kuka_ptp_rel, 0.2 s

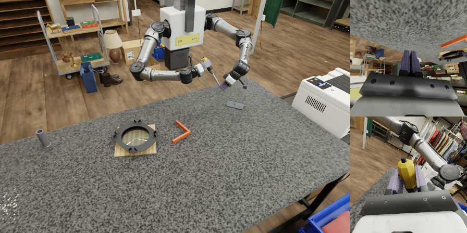R joints 57 43 -60 98 -18 55 -124, 499 -87 296, -21 97 16, 79 7 61, 30. L joints 90 8 -103 53 129 -77 75, 611 -20 163, -30 -40 -87, 62 -77 14, 3. Torso joints 283. Base. Camera 1556 -838 942, -68 34 -65, 44 90 0

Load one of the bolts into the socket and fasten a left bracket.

R: GRIP(0.0)
L: PTP_REL {A1 -0.17, A2 2.75, A3 0.61, A4 4.75, A5 -0.71, A6 5.49, A7 3.46}
L: GRIP(0.0)
